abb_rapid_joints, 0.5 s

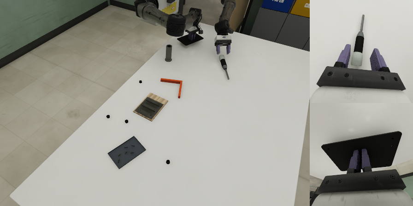R joints 98 25 -103 131 89 -78 124, 335 -51 55, 0 0 -100, -32 -95 0, 8. L joints 90 15 -104 91 49 -31 -128, 606 -108 76, 51 -64 -57, -78 -62 0, 54. Torso joints 157. Base. Camera 959 -1298 865, -41 53 -74, 79 61 0
T_ROB_R: MoveAbsJ [97.8,25.3,-103.1,131.3,89.1,-77.9,124.2], vmax, fine, tool0;
T_ROB_R: g_MoveTo 7.6;
T_ROB_L: MoveAbsJ [90.4,14.9,-103.6,90.7,49.1,-30.6,-128.3], vmax, fine, tool0;
T_ROB_L: g_MoveTo 53.6;
Set_torso [157.4];
Set_base [0.0,0.0,0.0];

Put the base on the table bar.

T_ROB_R: MoveAbsJ [100.2,38.3,-102.2,127.7,93.0,-80.3,103.7], vmax, fine, tool0;
T_ROB_R: g_MoveTo 0.0;
T_ROB_L: MoveAbsJ [90.1,14.9,-103.7,90.5,48.7,-30.5,-128.3], vmax, fine, tool0;
Set_torso [160.2];
Set_base [0.0,0.1,0.0];
